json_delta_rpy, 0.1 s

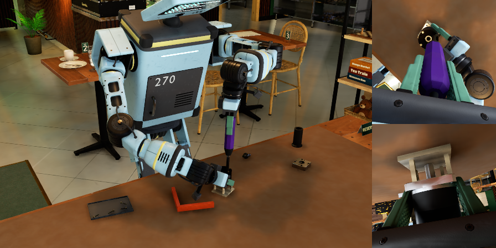R 481 -18 47, -33 75 -57, -91 -41 0, 60. L 506 -14 267, -2 -1 -100, 71 -71 -1, 32. Camera 1559 -826 870, -78 47 -40, 52 86 -1

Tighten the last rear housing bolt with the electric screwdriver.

{"right": {"position": {"x": 0.1, "y": -0.1, "z": 0.0}, "grip": 0.49}, "left": {"position": {"x": 0.1, "y": -0.1, "z": 0.0}, "grip": 0.24}}
